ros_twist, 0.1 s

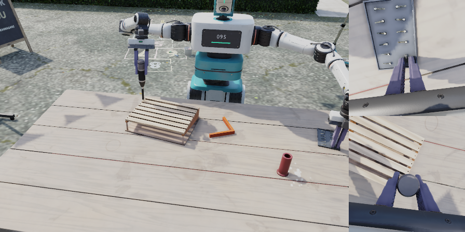R 348 -390 249, 34 2 -94, 8 -100 1, 36. L 501 573 20, 0 0 -100, 16 99 0, 10. Base. Camera 1634 -20 875, -82 -13 -56, -15 99 0

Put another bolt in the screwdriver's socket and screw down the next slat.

right_twist: {linear: {x: 0.000, y: 0.000, z: 0.000}, angular: {x: 0.00, y: 0.00, z: 0.00}}
right_gripper: {position: 0.020}
left_twist: {linear: {x: -0.003, y: 0.000, z: -0.028}, angular: {x: 0.00, y: 0.01, z: 0.03}}
left_gripper: {position: 0.010}
cmd_vel: {linear: {x: 0.000, y: 0.000}, angular: {z: 0.00}}
